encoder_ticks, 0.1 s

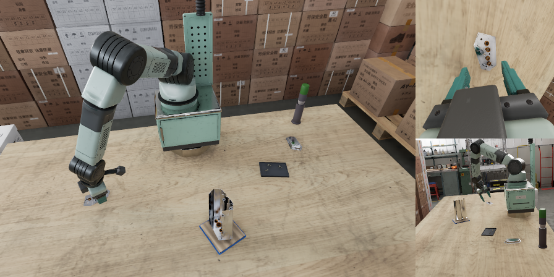R joints 24 57 -22 108 -5 27 33, 266 -363 61, -34 -18 -92, -84 -38 38, 66. Camera 904 -67 800, -75 13 -65, 18 98 -1
2316,2693,1800,3281,1993,2354,2420,66

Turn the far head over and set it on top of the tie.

2400,2656,1847,3294,2027,2330,2390,66
